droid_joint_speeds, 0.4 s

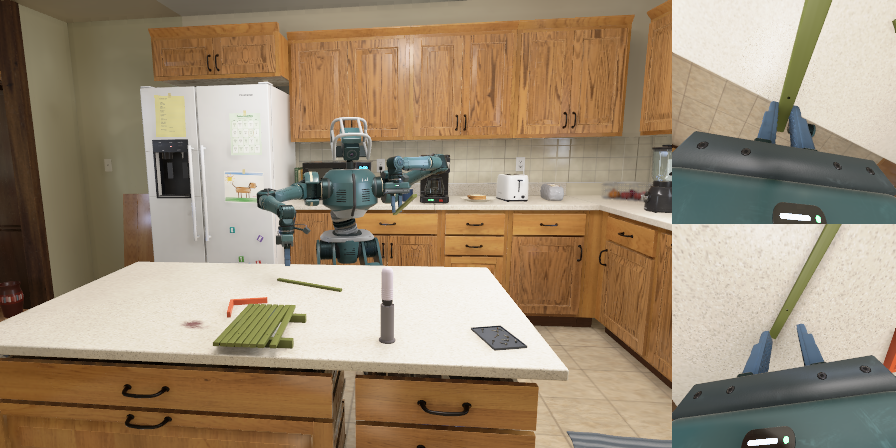R joints 83 48 -88 68 -95 82 109, 575 -363 85, 7 -1 -100, 100 3 7, 36. L joints 119 36 -102 101 -75 86 -117, 472 135 276, 17 0 -99, 0 -100 0, 17. Torso joints 328. Base. Camera 2399 -407 542, -98 13 -16, 14 99 -2

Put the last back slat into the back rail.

[-0.06, 0.04, 0.05, 0.01, -0.03, -0.03, 1.22, 0.68, 0.00, 0.00, 0.00, 0.00, 0.00, 0.00, 0.00, 1.00, 0.000, 0.000, 0.000, 0.000]
